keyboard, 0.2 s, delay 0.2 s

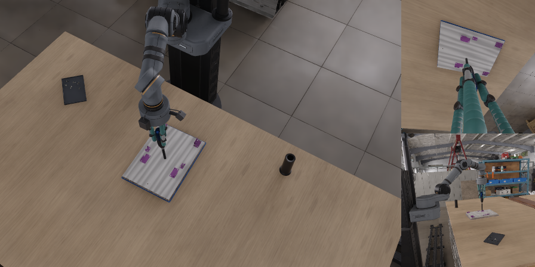R -123 1285 795, 5 100 -3, -49 5 87, 30. Base. Camera 1475, 1 84 54, 100 -2 0

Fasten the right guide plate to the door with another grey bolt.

> d11 f7 s8 j1 x21
